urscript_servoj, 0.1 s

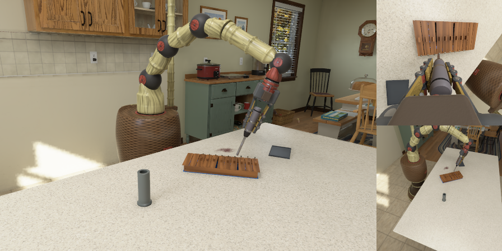R joints -11 37 19 62 -8 81 65, 675 89 179, -28 -19 -94, -73 -59 34, 32. Torso joints 154. Base. Camera 1314 -823 474, -72 63 -27, 66 76 2
servoj([-0.1929, 0.6393, 0.3289, 1.0749, -0.1376, 1.4175, 1.1275])
rq_move(194)
set_torso([0.154])
set_base([0.000, 0.000, 0.0000])

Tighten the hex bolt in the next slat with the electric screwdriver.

servoj([-0.1535, 0.4733, 0.3969, 1.2218, -0.0732, 1.2197, 1.0740])
rq_move(255)
set_base([0.000, 0.000, 0.0001])
